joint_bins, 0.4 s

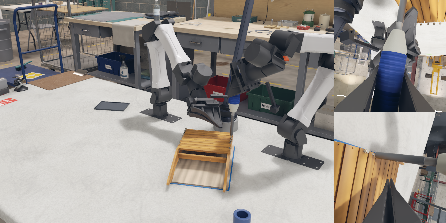R joints 73 -10 144 -12 107 91, 188 84 106, 52 68 -51, 17 50 85, 3. L joints 24 -38 119 69 34 -57, 165 121 224, -9 -87 -49, 99 -11 3, 37. Camera 1151 657 618, -71 -59 -38, -64 77 -2

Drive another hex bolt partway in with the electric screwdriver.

128 128 128 128 128 128 8 128 128 128 127 128 130 92
